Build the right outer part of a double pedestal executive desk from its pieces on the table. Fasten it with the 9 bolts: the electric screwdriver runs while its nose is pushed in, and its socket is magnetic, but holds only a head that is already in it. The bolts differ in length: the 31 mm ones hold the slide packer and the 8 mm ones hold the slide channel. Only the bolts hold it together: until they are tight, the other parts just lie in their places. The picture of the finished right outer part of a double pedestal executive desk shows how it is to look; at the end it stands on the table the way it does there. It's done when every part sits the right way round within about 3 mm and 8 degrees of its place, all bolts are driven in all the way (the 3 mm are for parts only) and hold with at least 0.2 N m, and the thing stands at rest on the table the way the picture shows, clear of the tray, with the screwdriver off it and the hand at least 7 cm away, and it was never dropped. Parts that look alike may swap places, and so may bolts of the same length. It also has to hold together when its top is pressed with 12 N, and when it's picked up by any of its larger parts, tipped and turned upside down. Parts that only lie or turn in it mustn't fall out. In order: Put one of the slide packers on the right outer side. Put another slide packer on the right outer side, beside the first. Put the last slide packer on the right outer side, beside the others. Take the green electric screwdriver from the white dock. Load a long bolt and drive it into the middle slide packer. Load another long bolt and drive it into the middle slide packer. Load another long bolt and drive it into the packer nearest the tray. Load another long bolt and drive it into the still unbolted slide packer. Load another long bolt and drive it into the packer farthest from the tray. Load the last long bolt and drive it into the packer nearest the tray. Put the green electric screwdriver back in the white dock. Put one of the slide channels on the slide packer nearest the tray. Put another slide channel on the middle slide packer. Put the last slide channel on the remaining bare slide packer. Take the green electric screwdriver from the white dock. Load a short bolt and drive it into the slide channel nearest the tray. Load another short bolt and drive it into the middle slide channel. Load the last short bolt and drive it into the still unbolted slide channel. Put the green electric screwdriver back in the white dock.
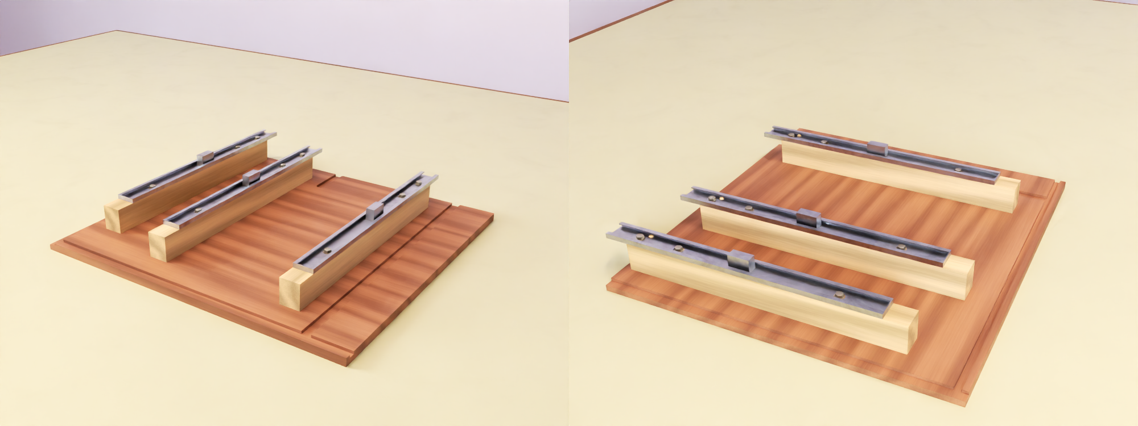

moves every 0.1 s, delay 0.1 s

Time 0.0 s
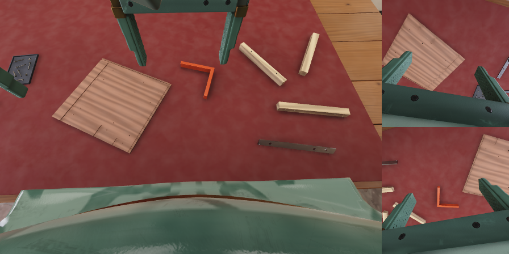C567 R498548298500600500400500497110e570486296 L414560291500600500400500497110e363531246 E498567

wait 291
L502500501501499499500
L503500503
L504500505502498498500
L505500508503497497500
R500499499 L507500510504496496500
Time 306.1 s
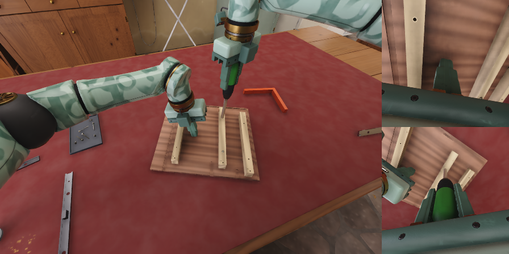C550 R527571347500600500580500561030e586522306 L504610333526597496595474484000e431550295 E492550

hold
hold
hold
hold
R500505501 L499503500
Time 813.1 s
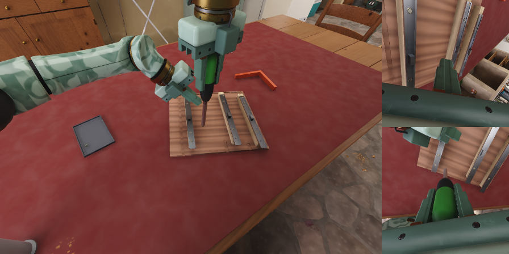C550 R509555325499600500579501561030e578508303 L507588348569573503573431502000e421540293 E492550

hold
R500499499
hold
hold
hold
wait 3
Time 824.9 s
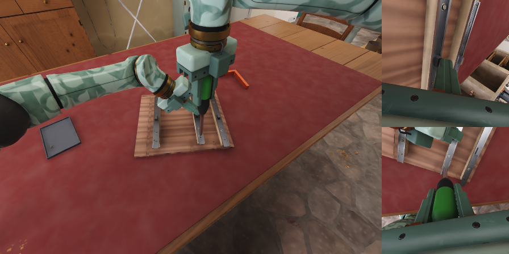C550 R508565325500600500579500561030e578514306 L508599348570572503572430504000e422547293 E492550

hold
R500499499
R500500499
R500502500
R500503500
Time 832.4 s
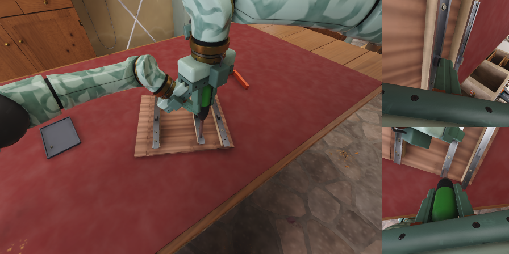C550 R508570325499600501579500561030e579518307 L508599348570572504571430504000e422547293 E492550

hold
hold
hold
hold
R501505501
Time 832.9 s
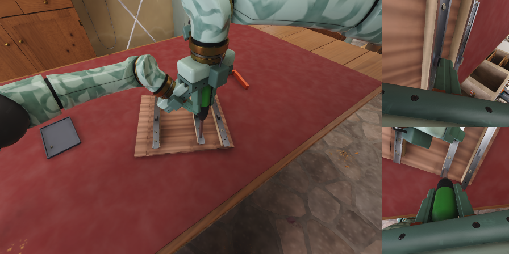C550 R508571325499600501579500562030e579518307 L508598348570572504571430503000e422547293 E492550

L500504499
hold
hold
hold
hold
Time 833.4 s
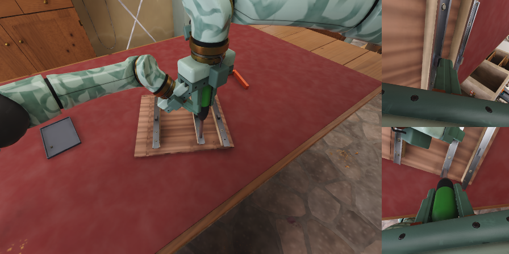C550 R508571325499600501579500561030e579518307 L508598348570572504571430503000e422547293 E492550

hold
hold
hold
hold
Re499497499
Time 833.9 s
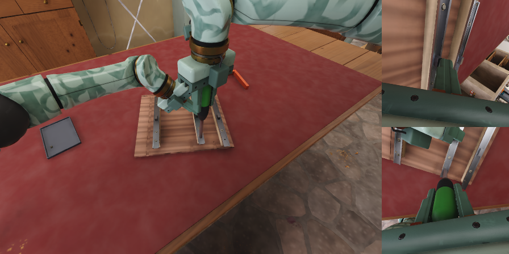C550 R508571325499600501579500561030e579518307 L508598348570572504571430503000e422547293 E492550

hold
hold
hold
hold
hold
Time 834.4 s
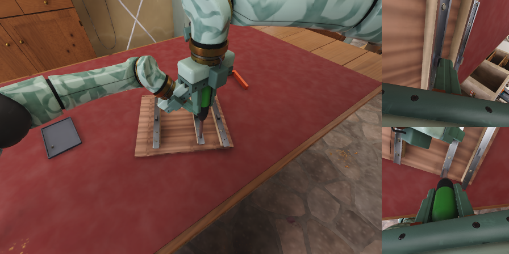C550 R508572326499600501579500561030e579517307 L508599349570572504571430503000e422548293 E492550

hold
hold
hold
hold
hold
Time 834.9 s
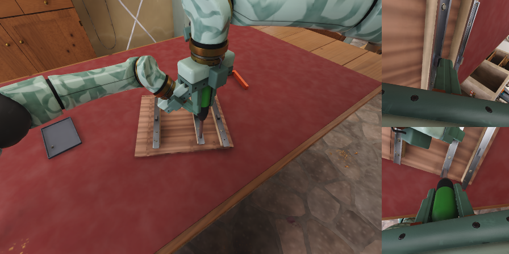C550 R508572326499600501579500561030e579517307 L507599349570572504572430503000e422548293 E492550

hold
hold
hold
hold
hold
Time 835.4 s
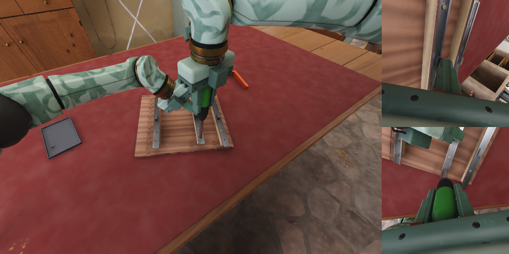C550 R508572326499600501579500561030e579517307 L507599349570572504572430503000e422548293 E492550

hold
hold
hold
hold
hold
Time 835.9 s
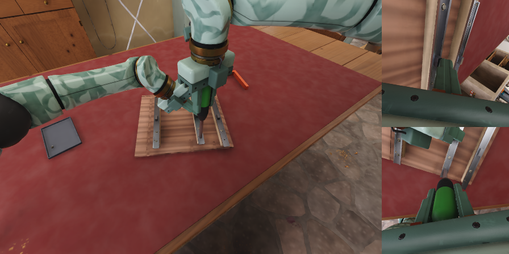C550 R508572326499600501579500561030e579517307 L507599349570572504572430503000e422548293 E492550

hold
hold
hold
hold
hold
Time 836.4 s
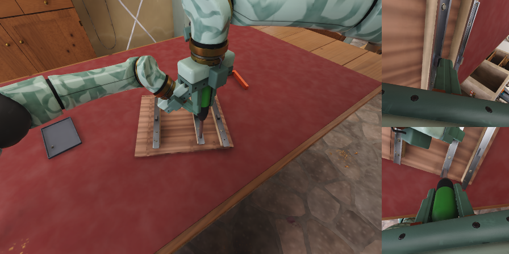C550 R508572326499600501579500561030e579517307 L507599349570572504572430503000e422548293 E492550

hold
hold
hold
hold
hold
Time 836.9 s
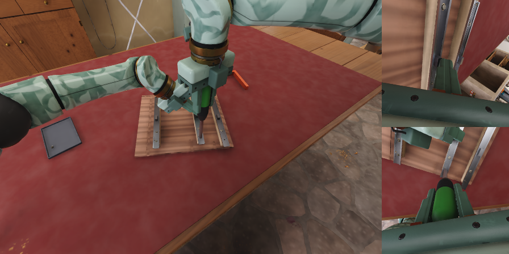C550 R508572326499600501579500561030e579517307 L507599349570572504572430503000e422548293 E492550

hold
hold
hold
hold
hold
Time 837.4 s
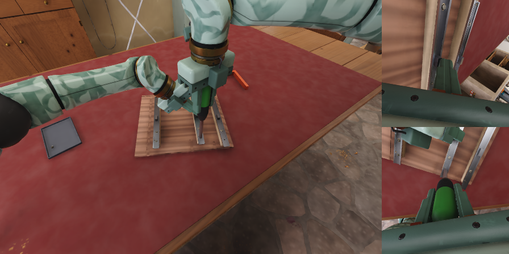C550 R508572326499600501579500561030e579517307 L507599349570572504572430503000e422548293 E492550

hold
hold
hold
hold
hold
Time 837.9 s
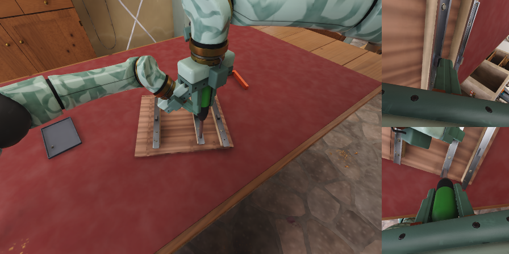C550 R508572326499600501579500561030e579517307 L507599349570572504572430503000e422548293 E492550

hold
hold
hold
hold
hold
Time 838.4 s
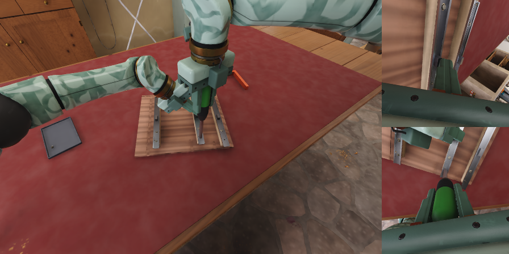C550 R508572326499600501579500561030e579517307 L507599349570572504572430503000e422548293 E492550

hold
hold
hold
hold
hold
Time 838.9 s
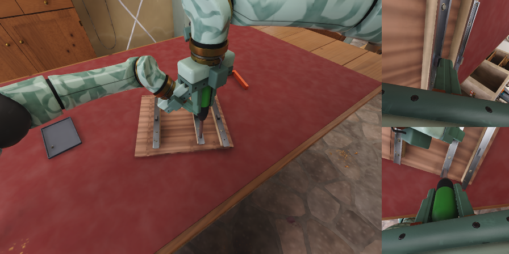C550 R508572326499600501579500561030e579517307 L507599349570572504572430503000e422548293 E492550

hold
hold
hold
hold
hold
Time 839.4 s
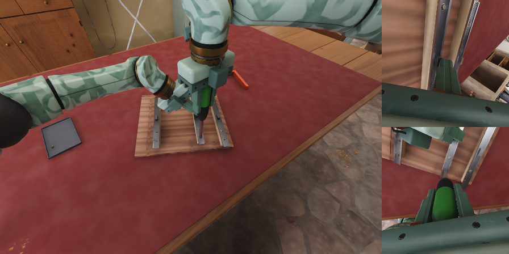C550 R508572326499600501579500561030e579517307 L507599349570572504572430503000e422548293 E492550

hold
hold
hold
hold
hold
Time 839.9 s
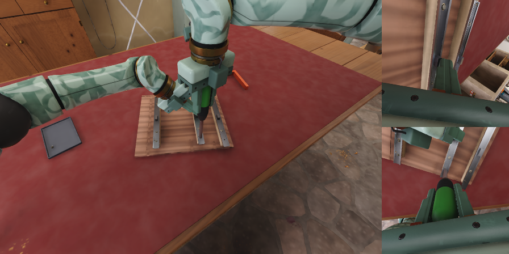C550 R508572326499600501579500561030e579517307 L507599349570572504572430503000e422548293 E492550

hold
hold
R500504500
R500503501
R501501501
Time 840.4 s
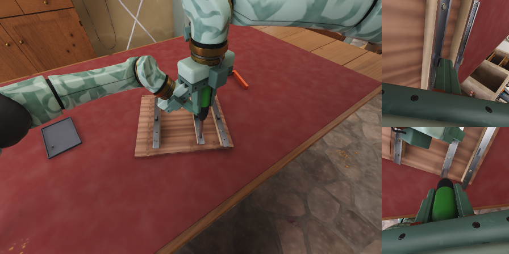C550 R508572326499600501579500561030e578517307 L507599349570572504572430503000e422548293 E492550

R501499500
R501497500
R501494500
R501489500
R500482500
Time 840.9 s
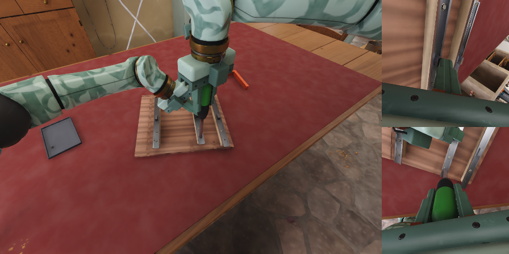C550 R508570325499600501579500561030e579516306 L508599348570572503571430504000e422547293 E492550

R499479500 L500501499
R500478500 L500497499
R500477499 L500489499
R500478498 L500480499
R500483498 L498475499501501500500
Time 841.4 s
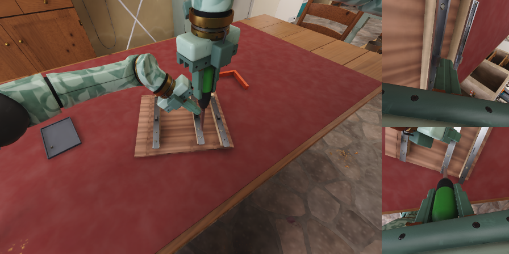C550 R508560325500600501579500561030e578510304 L507597348569572503572431504000e422546293 E492550

R500490499 L495475498503503501514
R500495500 L487480497506507503510
L478487496509511505500
L468495494513516507500
L461501493516520508500
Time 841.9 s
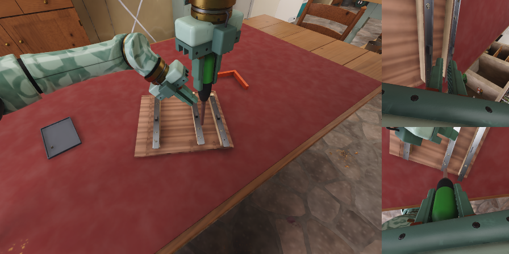C550 R508555325500600501579500561030e577507303 L502586347567574503574434491010e417539292 E492550

L457505491517522509500
L456506491517523509500
L455506490516524509500
L455506490515525509500
L454506490515526510500
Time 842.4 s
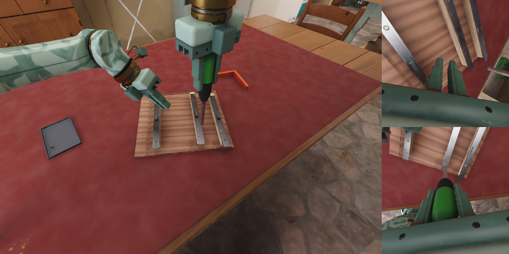C550 R508555325500600501579500561030e577507303 L482588344557582503571453448010e403535286 E492550

L453507490514527510500
L454507491513527510500
L455507491512527510500
L457506490511527509500
L457505491511527509500
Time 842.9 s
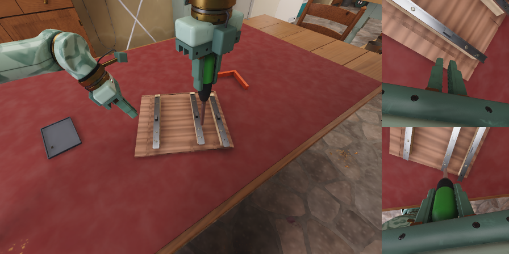C550 R508555325500600501579500561030e577507303 L455592339541591502537485409010e392532278 E492550

L457504491510527509500
L456505490508528509500
L458505490507527509500
L457505489507528509500
L457505490507528509500
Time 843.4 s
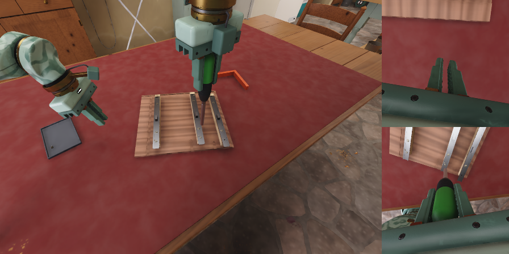C550 R508555325500600501579500561030e577507303 L431595334527596501488504401010e383529270 E492550

L457505491506528509500
L456504491504528509500
L455505491503529509500
L456505491503529509500
L457506491502528509500
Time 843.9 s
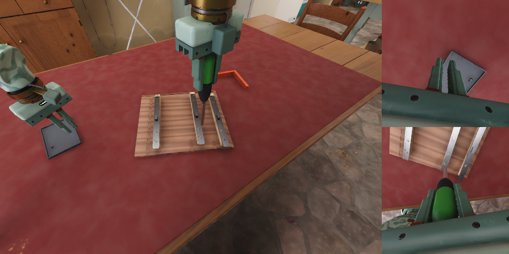C550 R508555325500600501579500561030e577507303 L408598329512599500439508422010e377527262 E492550

L463508492501524507500
L471511494500519506500
L481515496500513504500e499501499
L491516498500506502500
L497514499500502501500
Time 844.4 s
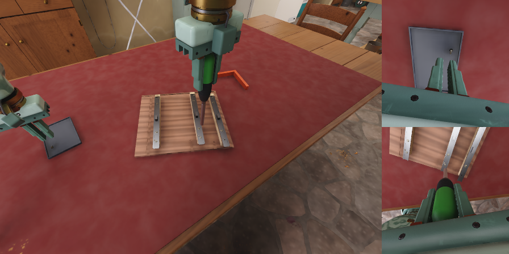C550 R508555325500600501579500561030e577507303 L390603325501600500412501452010e374528258 E492550

L499510499
L500505499
hold
L501500499
hold
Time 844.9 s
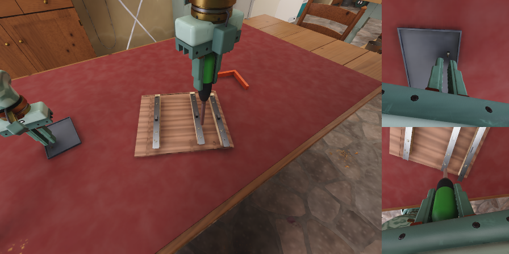C550 R508555325500600501579500561030e577507303 L389608325500600500411500454010e374529258 E492550

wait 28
L500499499500500500503
L500500498500496501500
L500502496500492501500
L500504496501491500496
L500506497501493500500
L500505498500496500500
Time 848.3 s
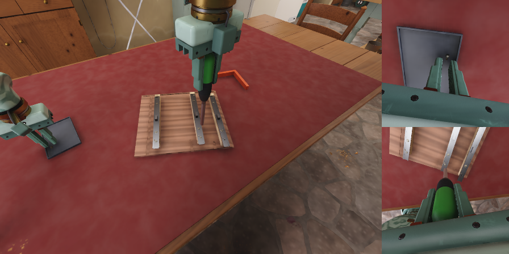C550 R508555325500600501579500561030e577507303 L389609324500600500416500446013e374530257 E492550

L500504499
hold
hold
L500502500500500500492
hold
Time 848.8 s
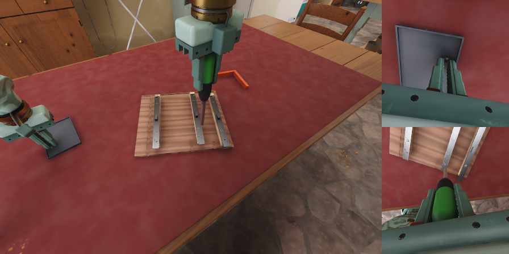C550 R508555325500600501579500561030e577507303 L389611324500600500418500443008e374531258 E492550

L500502499
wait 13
R499499499
R497498499499502502500 L500500499
R494497497499505506500 L500496499
R490496495498509510500 L500488499
R486494492496513515500 L501479499
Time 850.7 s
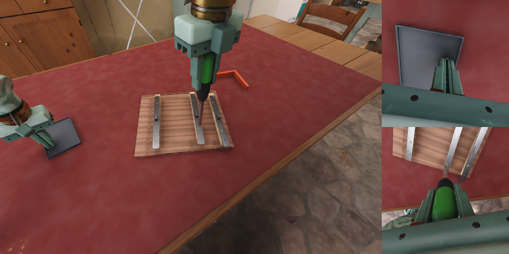C550 R507554325496600500581503558030e578508304 L389610324500600500418500443002e374530257 E492550

R482492491494516519500 L503473499500499499500
R480492490493518521500 L509471498500496498500
R479491489491519521500 L521473497500490495500
R480490489489518521500 L533477495499485492500
R481491491489515519500 L543484492499480488500
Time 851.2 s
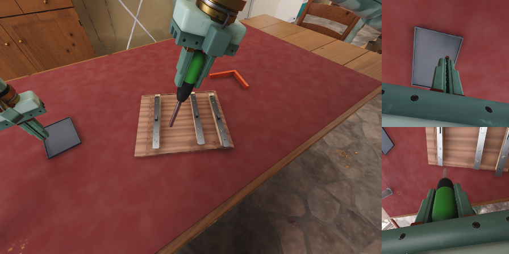C550 R497551320462593496588537529030e585520306 L394597323503600501423503437002e373525255 E492550

R483495492490513517500 L551490490499477486500
R482501493492510513500 L556492489497475485500
R482506495494507509500 L558492489496474484500e499504501
R484510496497503505500e495513503 L559492490495474483500
R487512497499501502500 L557492491493476483500e501507504
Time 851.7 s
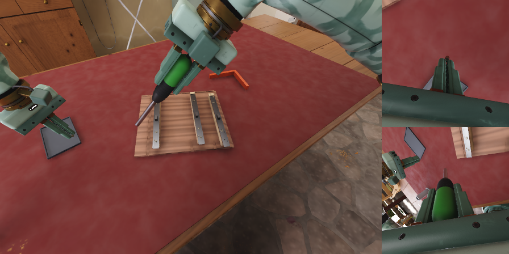C550 R488549317439579493579562504030e587534307 L417591319523597502453513413002e372526254 E492550

R492507496 L555490490493477484500
R496507497 L553494490492478485500
L548493493492481486500
L540493494492484488500
L528495495494488491500
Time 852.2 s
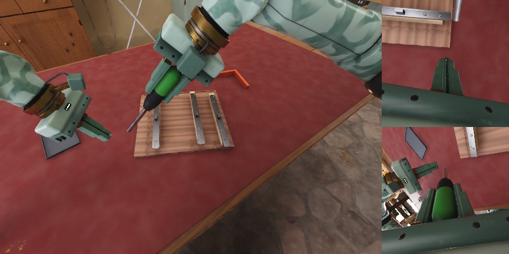C550 R483554315436577493577564501030e585535307 L449586313549587506501506400002e374529257 E492550

R500499499 L516497498497493494500
L508499499
hold
hold
hold
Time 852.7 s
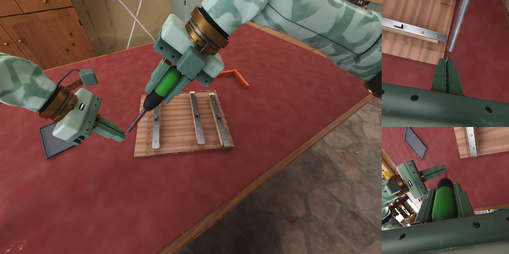C550 R483554315436577493577564501030e585535307 L457585312556583507513499401002e374531259 E492550

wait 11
L501498499
L502497499
L503496500
L504495501
L504494501
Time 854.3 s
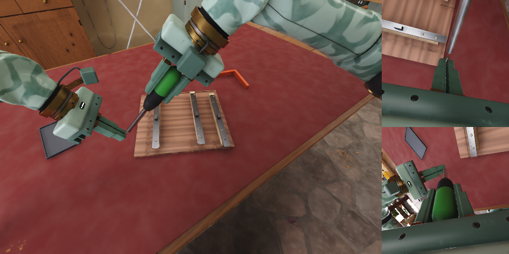C550 R483554315437577493577564501030e585535307 L458584313556583507513500401002e375530259 E492550

L504494500
L503496499
L502497499
L502498499
hold
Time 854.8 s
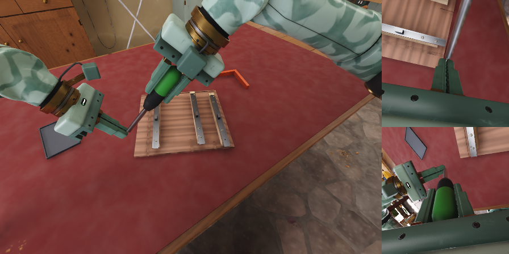C550 R483554315437577493577564501030e585535307 L459582313556583507513499401002e376529260 E492550

hold
R499500500500500501500
hold
hold
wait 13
R500500499501499500500
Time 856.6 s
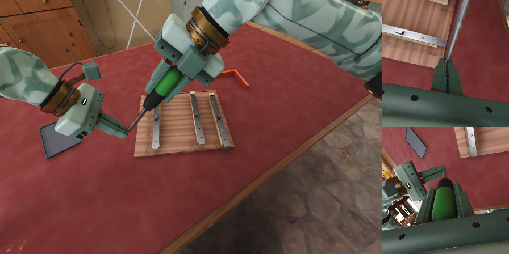C550 R483554316436577492577564501030e585536307 L460582313556583507513500401002e376529260 E492550

R499500499503497501500
R499500499506494501500
R499500500509489501500
R499500500513485502500
R500500499515483502500
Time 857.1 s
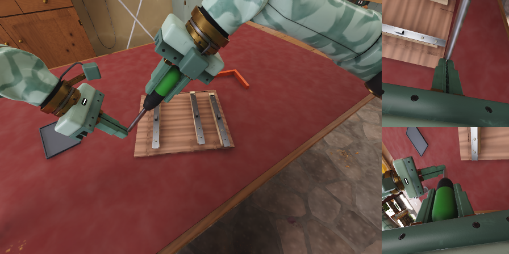C550 R483554316436577492575564517030e585535307 L460582313556583507513500401001e376529260 E492550

R500500499516482503500
R500500499516481503500
R499500499515482502500
R499500499514483502500
R499500499514483502500
